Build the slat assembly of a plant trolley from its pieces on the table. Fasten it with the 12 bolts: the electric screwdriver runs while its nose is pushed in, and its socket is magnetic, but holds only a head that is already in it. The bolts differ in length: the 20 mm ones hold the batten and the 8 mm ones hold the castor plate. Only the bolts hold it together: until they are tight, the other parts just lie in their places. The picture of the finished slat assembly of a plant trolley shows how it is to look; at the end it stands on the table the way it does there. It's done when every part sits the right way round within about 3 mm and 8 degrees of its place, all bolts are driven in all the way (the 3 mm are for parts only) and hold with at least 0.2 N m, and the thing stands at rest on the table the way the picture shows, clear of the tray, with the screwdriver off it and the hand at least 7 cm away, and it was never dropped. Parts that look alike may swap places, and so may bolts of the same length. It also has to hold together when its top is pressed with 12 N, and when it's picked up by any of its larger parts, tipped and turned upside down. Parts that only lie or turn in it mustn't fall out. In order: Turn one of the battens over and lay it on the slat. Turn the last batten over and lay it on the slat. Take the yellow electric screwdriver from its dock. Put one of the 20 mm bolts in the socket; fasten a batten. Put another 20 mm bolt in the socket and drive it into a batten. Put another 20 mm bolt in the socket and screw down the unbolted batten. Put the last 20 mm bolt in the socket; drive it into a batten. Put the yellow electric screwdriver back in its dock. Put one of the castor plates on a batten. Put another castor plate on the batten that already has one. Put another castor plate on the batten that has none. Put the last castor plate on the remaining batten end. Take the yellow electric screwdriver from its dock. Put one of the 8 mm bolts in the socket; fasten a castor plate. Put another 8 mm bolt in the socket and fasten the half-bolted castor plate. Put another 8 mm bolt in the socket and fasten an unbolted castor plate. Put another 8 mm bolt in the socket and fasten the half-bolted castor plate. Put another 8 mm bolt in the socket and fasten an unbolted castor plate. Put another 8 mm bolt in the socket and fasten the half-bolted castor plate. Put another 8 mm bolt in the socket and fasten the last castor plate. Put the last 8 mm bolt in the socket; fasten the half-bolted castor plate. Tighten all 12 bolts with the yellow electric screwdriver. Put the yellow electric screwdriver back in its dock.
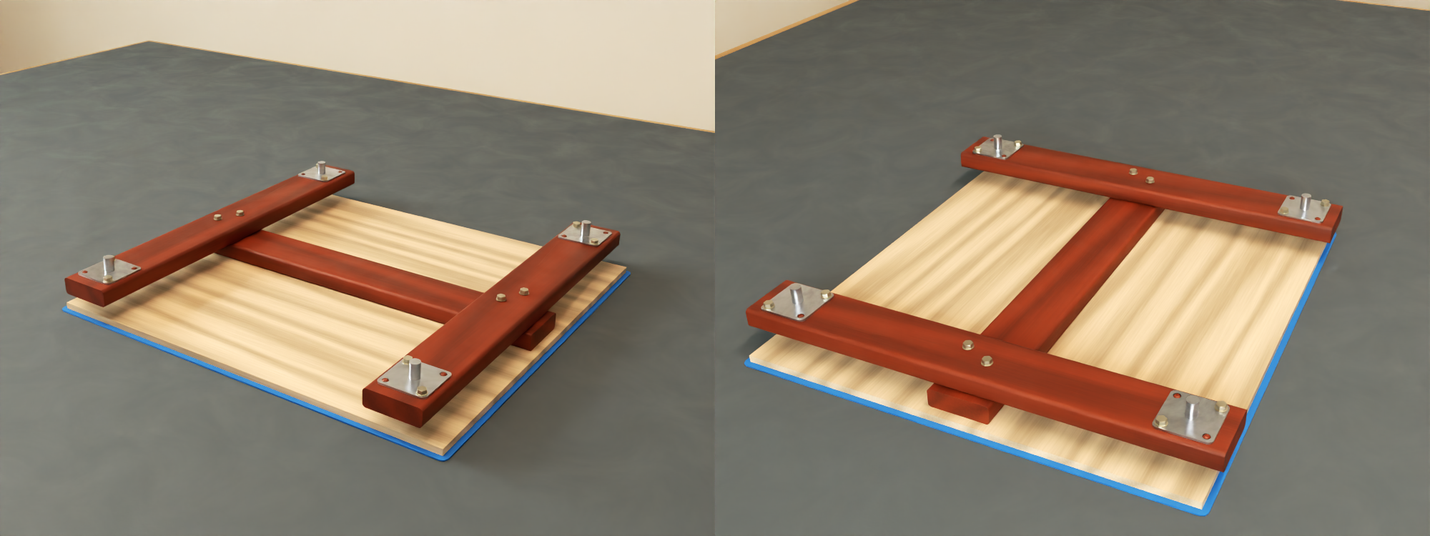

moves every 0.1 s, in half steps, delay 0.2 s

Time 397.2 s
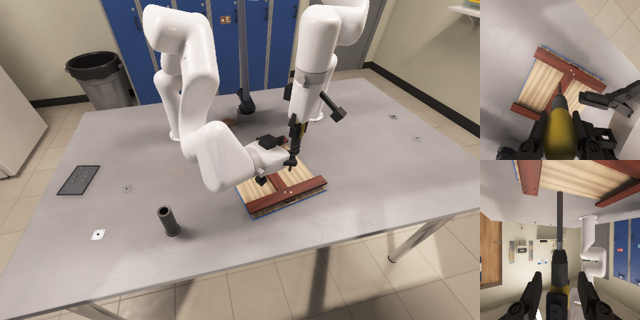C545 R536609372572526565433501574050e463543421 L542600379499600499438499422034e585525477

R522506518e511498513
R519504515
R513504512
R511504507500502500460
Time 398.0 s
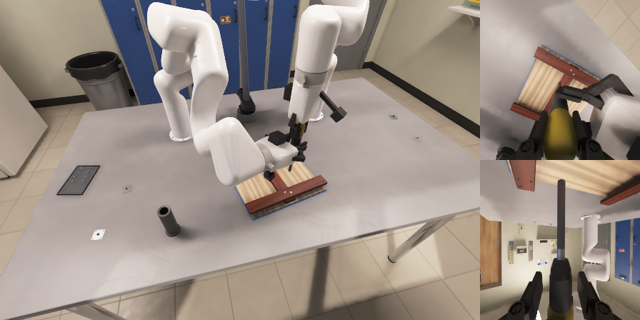C545 R542611378572525565433501574046e465542424 L542600379499600499438499422034e585525477

R500500500
L500500500
hold
hold
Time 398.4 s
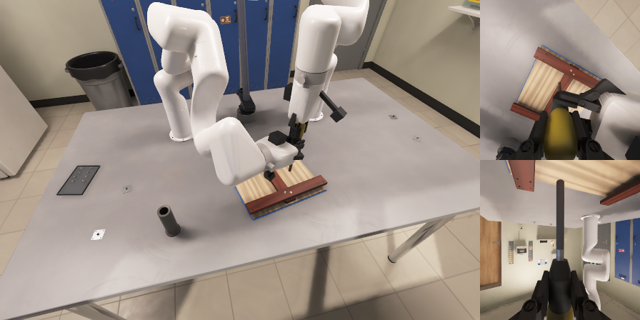C545 R542611378572525565433501574029e465542424 L542600379499600499438499422034e585525477

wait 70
R500498500500500500500
hold
hold
L500500500500500500519
hold
hold
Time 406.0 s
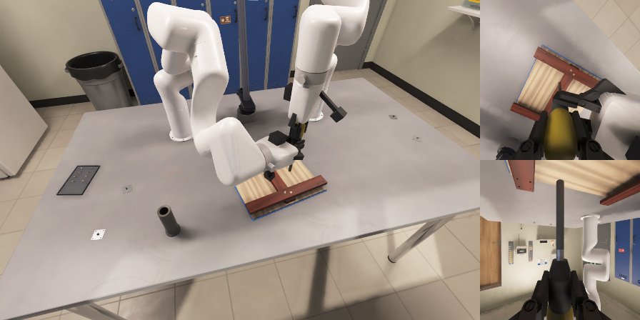C545 R542611378572526565433500574029e465542424 L542600379499600499438499422034e585525477

hold
hold
hold
hold
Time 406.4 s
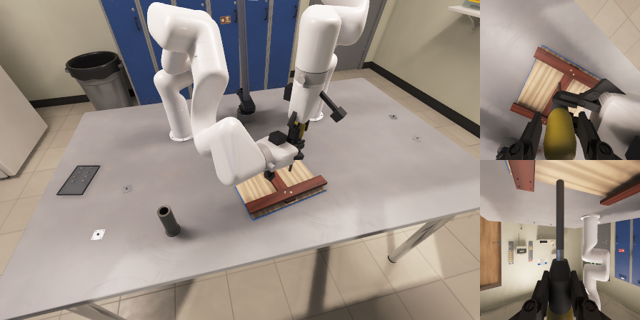C545 R542611378572526565433501574029e465542424 L542600379499600499438499422054e585525477

L500498500
L500492500
L500482500
L500470500
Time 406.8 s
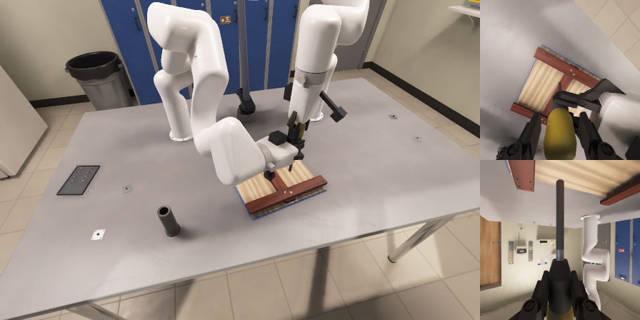C545 R542611378572526565433501574029e465542424 L542600379499600499438499422054e585525477

L500458500
L502448501
L508448502500496500500
L515456504500492500500
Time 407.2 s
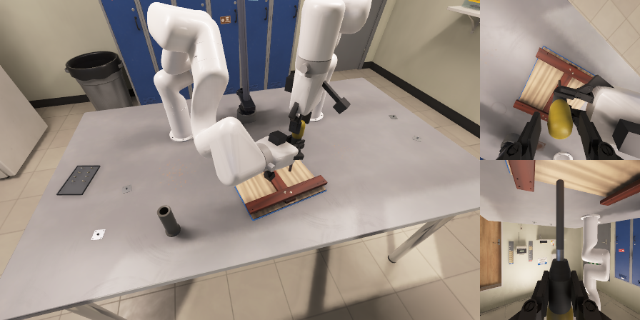C545 R542611378572526565433501574029e465542424 L542592379499600499438498422054e585525477

R496498499500502500500 L528470510500484500500
R488498497499506502500 L543490518502476501464
R474496489499514504500 L561508527502466499500
R458492480498522506500 L580520534501456498500
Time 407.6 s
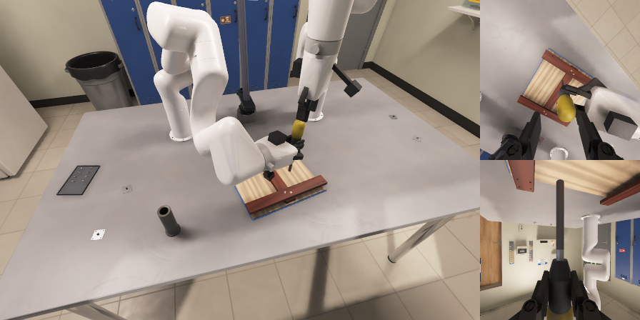C545 R542611378572526564434500575029e465542424 L547584381499600498445498417054e586524480

R440488471496530507500 L586532536500452500500
R427486470495538509500 L585536532500452500500
R416482465497544510500 L586540534502452501500
R408480458498546508500 L589538537500450500500
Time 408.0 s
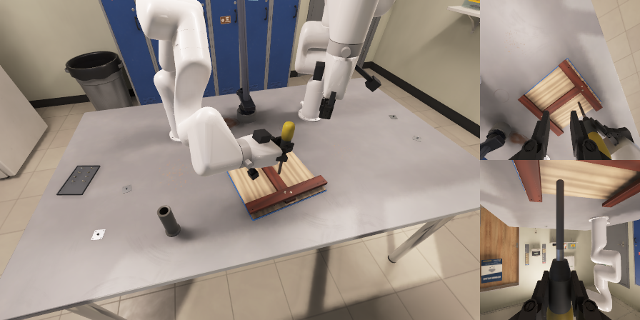C545 R531609373582530549449499586029e458536429 L564589388500600499475499403025e591523490

R408482456496546507500 L590536535500450500500e519502545
R408484458496548507500 L586536534500452500500
R408482458496548505500 L590538535500452500500
R408482458497548503500 L589536537500452500500
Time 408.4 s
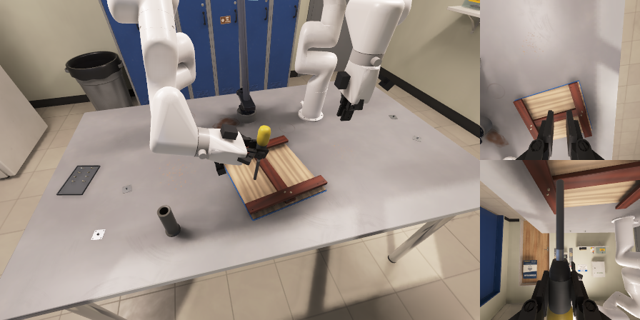C545 R511605364592536518482499598029e442526441 L583598395500600499513499401018e595523500

R409482461498548501500 L591536538502450499500
R411482461498546499500e424504556 L587536537501452498500
R405480459498548499500 L589538537500450500500
R405480461496548499500 L588538535500450500500
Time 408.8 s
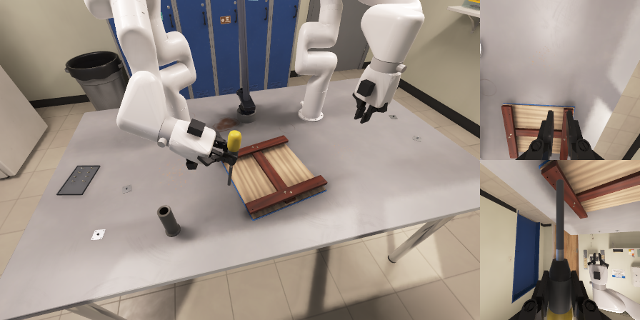C545 R491602356591538484518500598029e424523454 L603606403500600500548500412018e595524508

R403478459495550496500 L589540537501450498500
R407478460495546495500 L587538536501452498500
R407478460495548495500 L591538538500450500500
R408478458493548494500 L589538539500450500500e503498488
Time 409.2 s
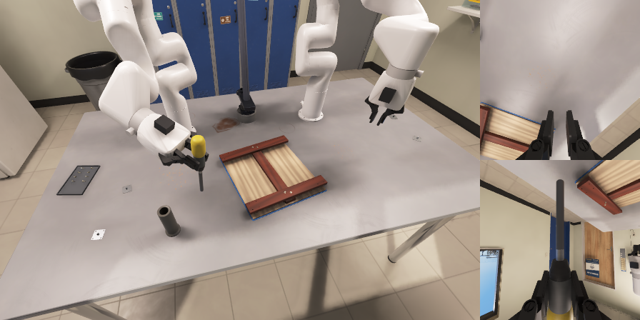C545 R470598348580535452551502586029e411526465 L622614411500600500577500436018e594525510

R419486463494542492500 L589536537501450498500
R427494465494538492500 L589538539501450498500
R445506474495528495500 L586538536501452498500
R462514481497520497500 L590536535501450498500
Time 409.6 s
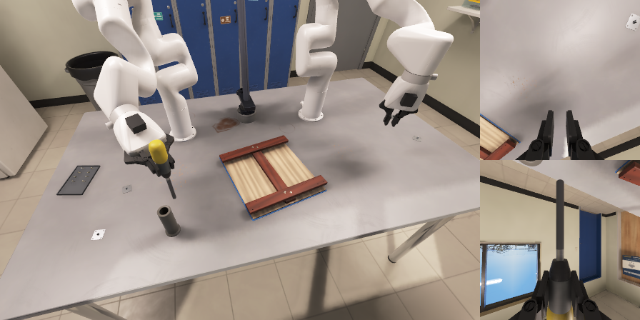C545 R451595340561528426577501564029e408527471 L642623419500600500595500469018e594524508

R477520487499512498500 L590538535500450500500
R491524493 L589538537500450500500
R497522497498502499500 L586538534501452498500
R500516500 L586540534501452498500
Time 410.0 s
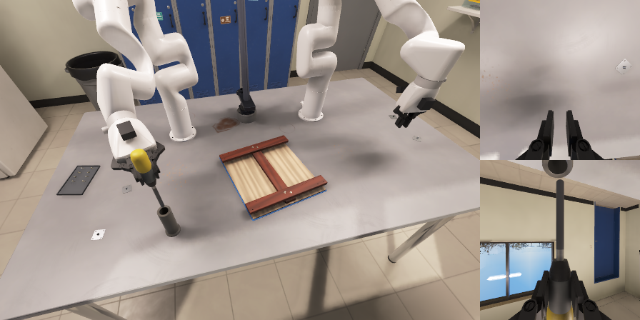C545 R443598336552526418584500554029e411526469 L662631428499600501600501507018e596523499

L589544539501450498500
L587538536499452498500
L586538534499452498500
L581540531500454500500
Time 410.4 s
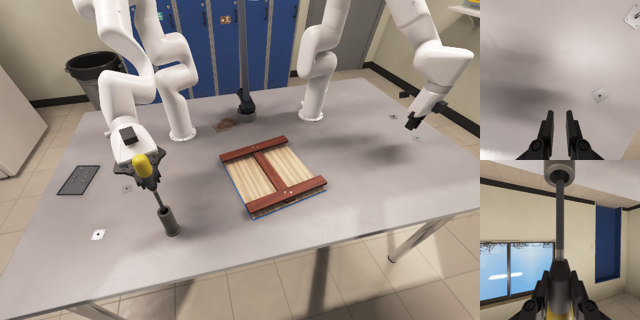C545 R443602336551525418585501553029e413525466 L681640435500600501591500542018e603524485

L566540524500462500500
R500500500 L554540521501470498500
L535538516501480498500
R500500500 L519534507499490498500
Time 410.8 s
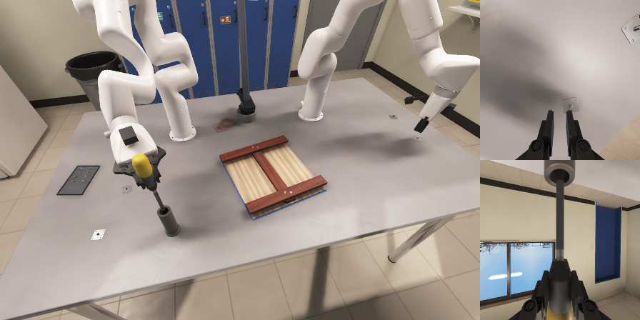C545 R443601336551525418585501553029e413525466 L697648442499600501572500569018e613529472

L509528505498496499500
L504520501
L502512501
L498508499
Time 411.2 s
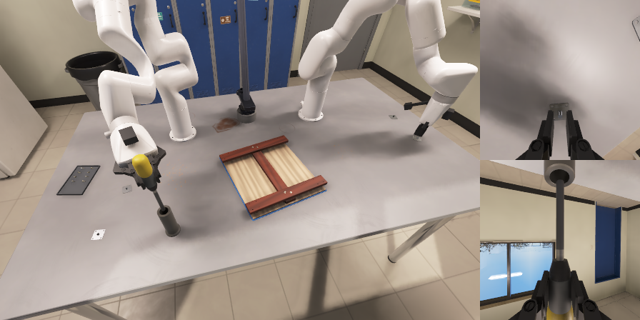C545 R443602336551525418585501553029e413525466 L701655444500600500567500574018e618533466

hold
hold
L500500500
hold
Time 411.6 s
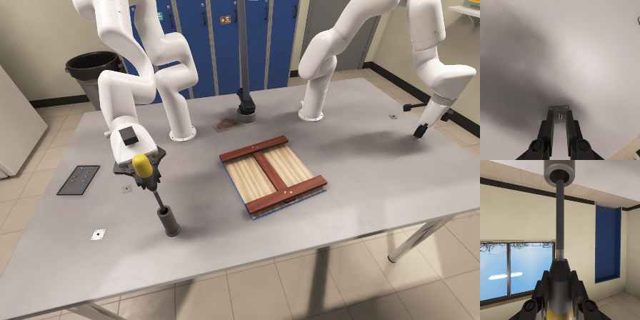C545 R443602336551525418585501553029e413525466 L701657444500600500567500574018e619534466

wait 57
R500500500 L502500499
R499506498 L503502497
R499516498 L505504495
R498528499 L504508495
R500542500 L503510497
R500554500 L501512498
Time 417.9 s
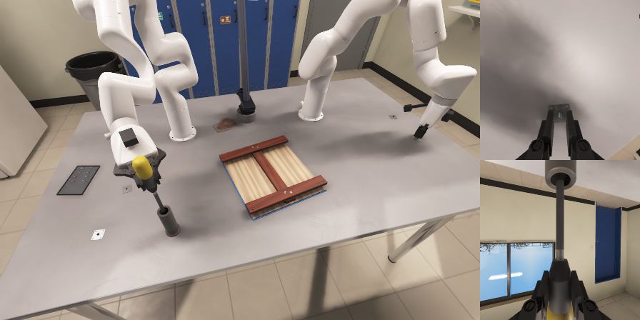C545 R443603336551525418585500553029e415525464 L702657443500600500567500574018e620535465

R499562502 L502510499
R499566504 L501508498
R499562502 L500504500500498500483
R500552500 L499502502
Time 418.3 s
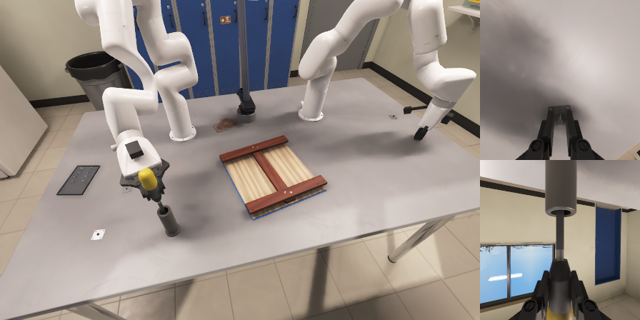C545 R443614336552525418585501553029e422524455 L702659443500600500568500574018e621536464

R498540499
R498526499
R500518500
R502514501
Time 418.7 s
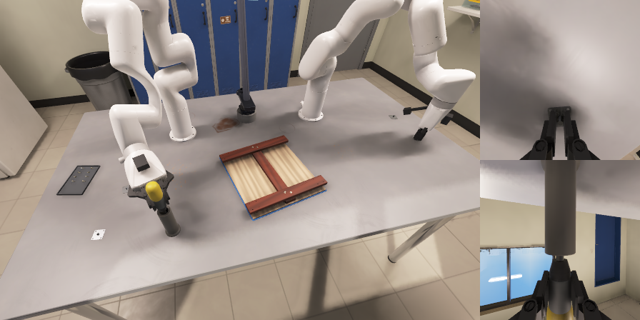C545 R443626336551525418585501553029e431525443 L702660443500600500567500574007e621536463

R502510501
R500506500
R500504500
hold
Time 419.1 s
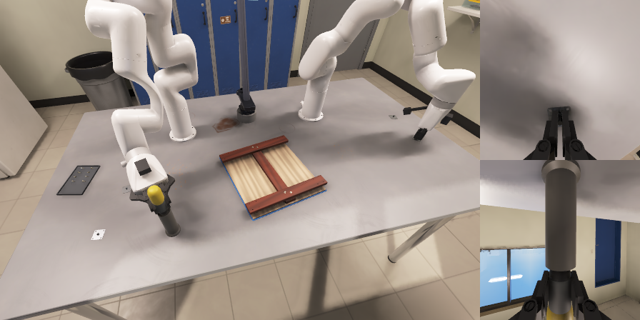C545 R443629336551525418585501553029e434526439 L702660443500600500567500574006e621536463

hold
hold
hold
hold
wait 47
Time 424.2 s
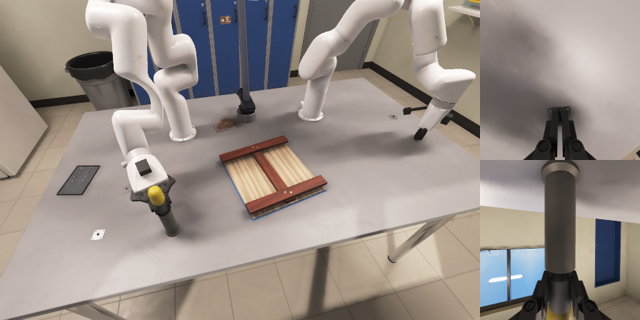C545 R443630336552525418585500553029e434526439 L702660443500600500567500574006e621536463

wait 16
R501500498500500500521
R501502498
hold
hold
R500498500
hold
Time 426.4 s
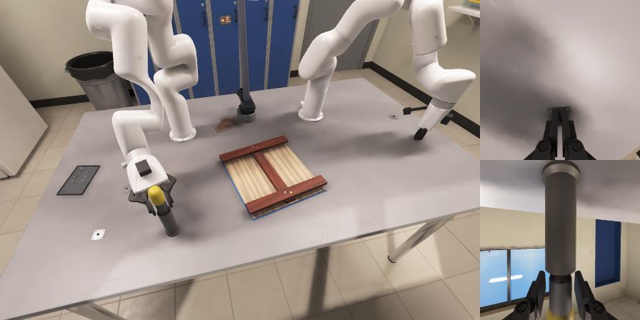C545 R443630336551525418585500553046e435526438 L702660443500600500567500574006e621536463

hold
R499500502
R496498505
R492496512
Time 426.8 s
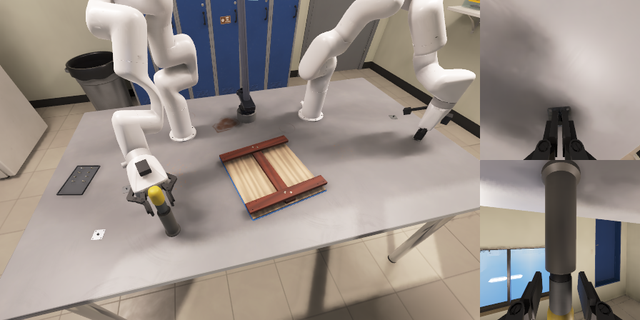C545 R443630336551525418585501553050e435526438 L702660443500600500567500574006e621536463

R488494522
R481490532502500501500
R470488542503500503500
R458494547507500506500
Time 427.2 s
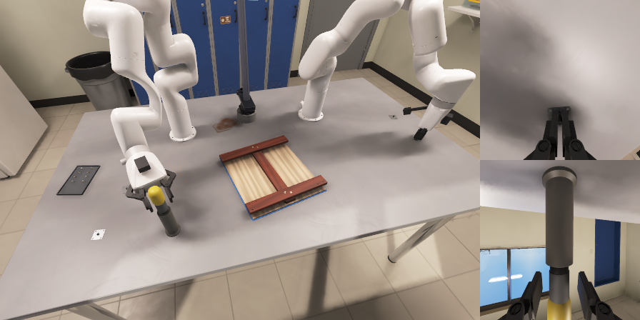C545 R441629339552525418585501553050e432525441 L702660443500600500567500574006e621536463

R447502548513498512500e439498572
R434514544521496520500
R421528545531496529468
R417534531540494536500
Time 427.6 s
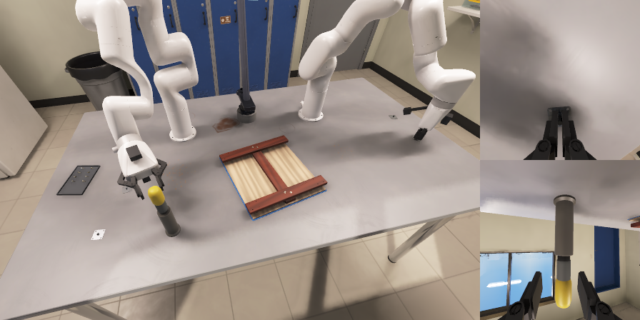C545 R431628349550534420584502554050e421524455 L702660443500600500567500574006e621536463

R414536512543494539500
R416536489545492541500
R419534469548490542500 L500500500
R425532450547490540500
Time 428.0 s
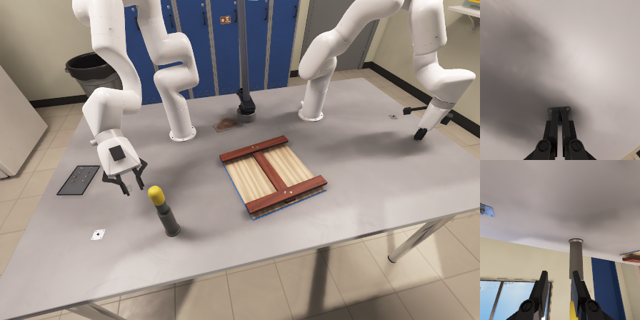C545 R413636355540567437580508559029e417524461 L702660443500600500567500574006e621536463

R428536439548490538500
R430538437548490536500
R432534440546488536500
R444534454540490530500
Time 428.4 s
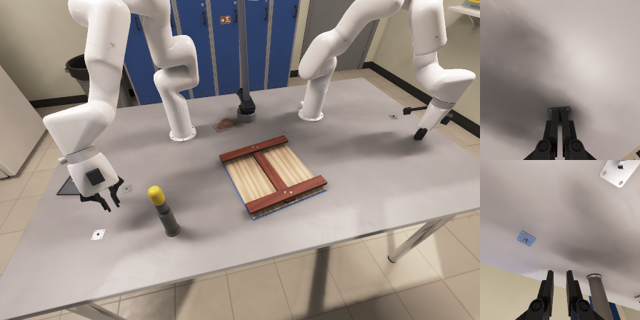C545 R397643343520593469573507568018e431526438 L702660443500600500567500574006e621536463

R456534463532494521500
R471536476521496514500
R483532485511496507500
R494528492503498503500
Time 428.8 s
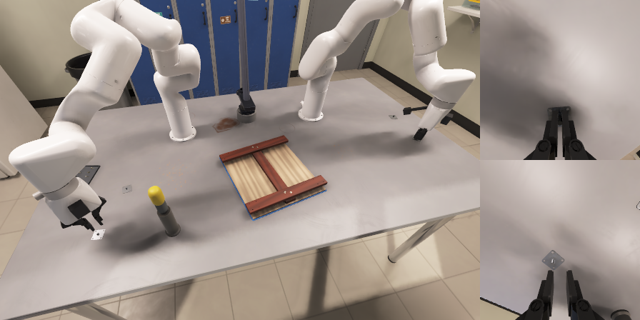C545 R386650334502600497568501574018e442541413 L702660443500600500567500574006e621536463

R497520497
R501512498
R501506498
hold
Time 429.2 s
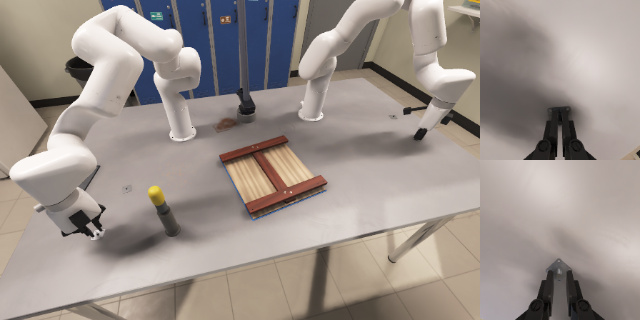C545 R384656332500600500567500575018e442546407 L702660443500600500567500574006e621536463

hold
hold
hold
hold
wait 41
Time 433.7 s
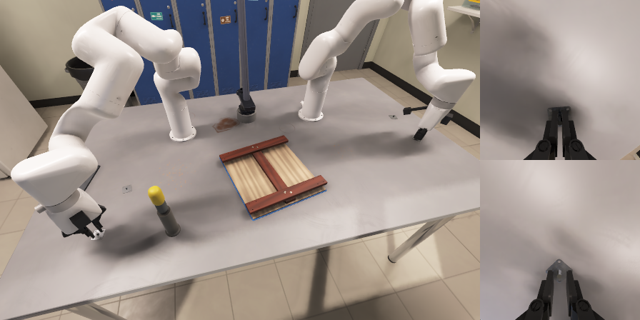C545 R384656332500600500567500575018e442546407 L702660443500600500567500574006e621536463

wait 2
R500502500
R500506500
R498510499
R498512499
R498512499
R500510500
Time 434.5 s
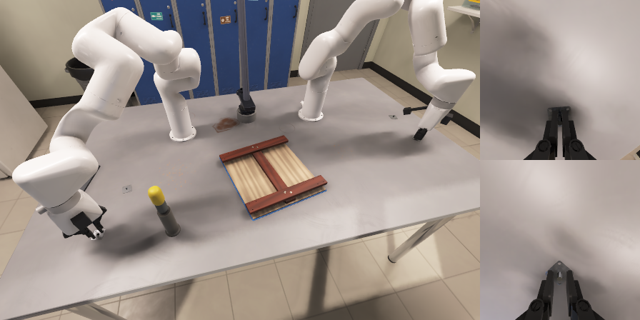C545 R384658332500600500567500575018e442547406 L702660443500600500567500574006e621536463

R501506498
hold
hold
hold
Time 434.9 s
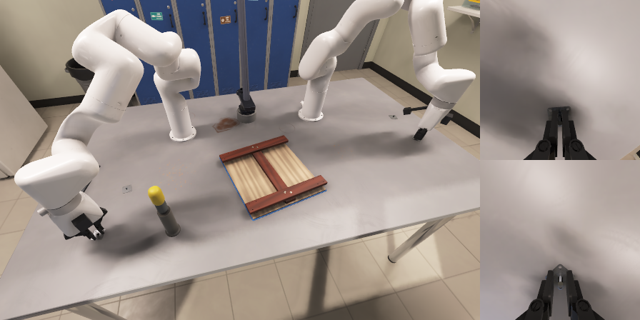C545 R384660332500600500567500575018e442548405 L702660443500600500567500574006e621536463

R500498500500500500482
hold
hold
hold
hold
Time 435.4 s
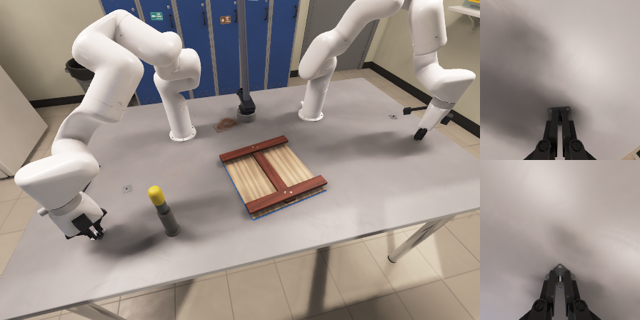C545 R384660332500600500567500575008e442548405 L702660443500600500567500574006e621536463

hold
hold
hold
hold
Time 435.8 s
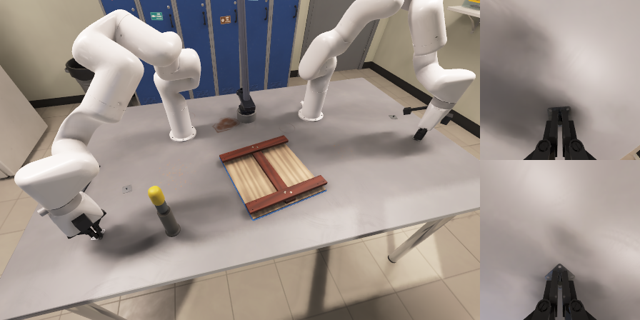C545 R384660332500600500567500575006e442548405 L702660443500600500567500574006e621536463

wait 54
R500498500 L500498500
R500492500 L500492500
R500482500 L500482500
R501472502500498500500 L499472498
R507462506501496498500 L491462493499502502500
R515456512502490494500 L479456486500504506500
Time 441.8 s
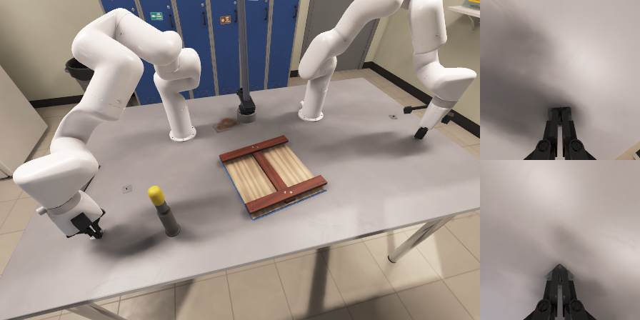C545 R384658332500600499567500575006e442547406 L702658443500600500567500574006e620535464

R531456523503482488500 L464456480499504510500
R547462534503474482500 L444460470498506516500
R561468542502466478500 L428466461495508519500
R573474551501460473500 L417472454494510523500
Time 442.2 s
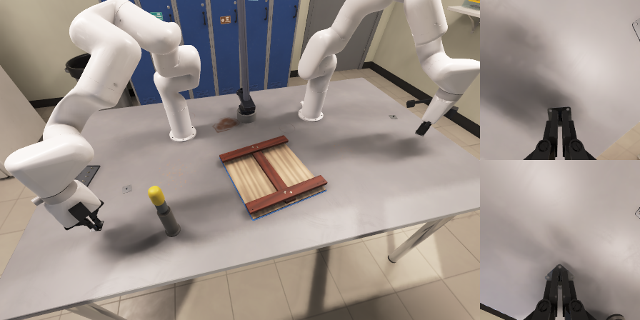C545 R388649335505600500560497580006e441541412 L698649440496600500568503573006e615532469

R585476559498454470500 L410474450493510525500
R582476562496454470500 L412472451493510525500
R586474565494454467500 L407476447493510527500
R584474563493456467500 L404480449493510527500
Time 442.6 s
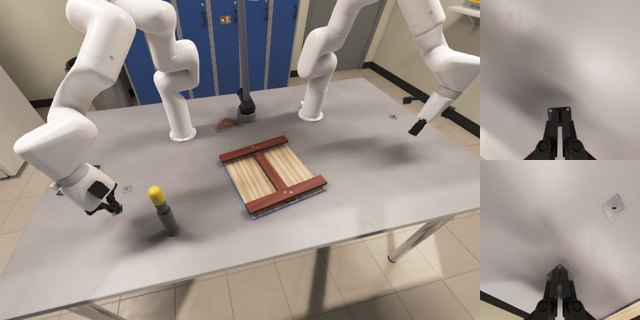C545 R403643345522597504534489594006e437532424 L681643431481598496571517568006e610528474

R585474561489456466500 L406478449491510526500
R585474559487458465500 L406476449489510526500
R586474551485460465500 L406478449489510526500
R589474547481460464500 L405478447489510526500
